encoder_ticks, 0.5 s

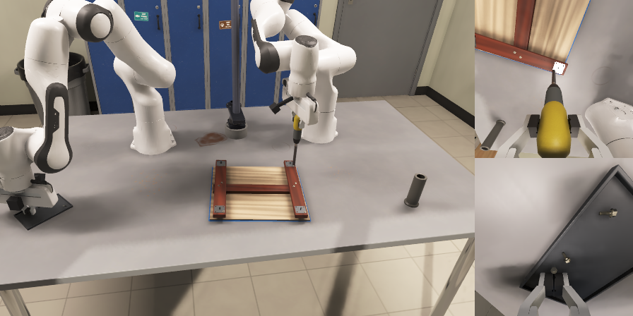R joints -39 32 -5 128 8 19 -37, 434 -738 775, 1 0 -100, 26 97 0, 2. L joints 153 65 -113 160 59 73 -87, 325 163 982, -1 2 -100, -99 -17 0, 34. Camera 1417 -241 1576, -82 14 -55, 16 99 2
1606,2417,1990,3509,2142,2269,1631,2,3791,2783,768,3867,2721,2883,1055,34

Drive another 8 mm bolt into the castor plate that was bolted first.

1606,2417,1990,3509,2142,2269,1631,0,3790,2784,769,3866,2718,2884,1056,0
